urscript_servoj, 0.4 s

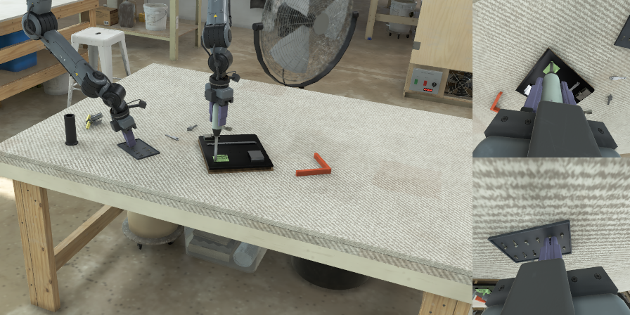R joints -16 5 -21 75 -22 -49 132, 232 -67 779, 2 29 -96, -100 6 0, 2. L joints 72 0 -127 45 -50 11 55, 547 88 946, 0 0 -100, -100 0 0, 35. Torso joints 681. Base. Camera 1841 -1016 1663, -65 61 -45, 66 75 6
servoj([-0.2796, 0.0869, -0.3703, 1.3103, -0.3768, -0.8552, 2.3095]) # right
rq_move(251) # right
servoj([1.2595, 0.0037, -2.2233, 0.7937, -0.8804, 0.1882, 0.9625]) # left
rq_move(160) # left
set_torso([0.681])
set_base([0.000, 0.000, 0.0000])

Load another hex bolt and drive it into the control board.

servoj([-0.2761, 0.0855, -0.3715, 1.2987, -0.3734, -0.8447, 2.3065]) # right
rq_move(255) # right
servoj([1.2539, 0.0083, -2.2236, 0.7983, -0.8715, 0.1784, 0.9623]) # left
rq_move(254) # left
